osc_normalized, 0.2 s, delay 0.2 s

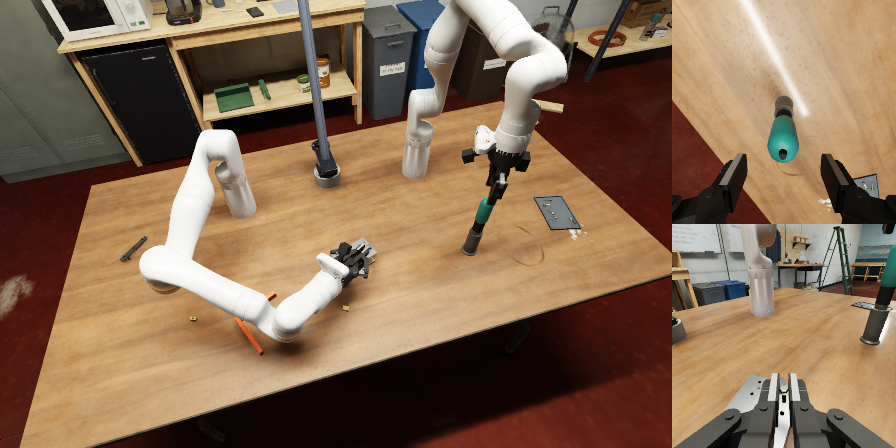R 436 -4 101, -61 76 -23, 78 62 -1, 8. L 459 343 263, 1 0 -100, -87 50 0, 66. Camera 1001 -186 923, -64 13 -76, 26 96 -5

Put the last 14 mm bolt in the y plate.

[-0.005, 0.000, -0.024, 0.000, 0.000, 0.000, 1.00, 0.000, 0.000, 0.000, 0.000, 0.000, 0.000, -0.54]
